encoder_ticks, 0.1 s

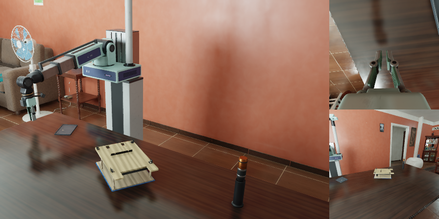R joints 0 79 105 105 4 -82 3, 695 13 63, -5 7 -100, 7 100 6, 11. Torso joints 690. Base. Camera 1741 1653 792, -79 -51 -35, -55 83 3
2050,2944,105,105,2093,1117,2081,11,690,0,0,2048

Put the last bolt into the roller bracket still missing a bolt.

2060,2943,114,115,2209,1034,2170,11,690,0,0,2048
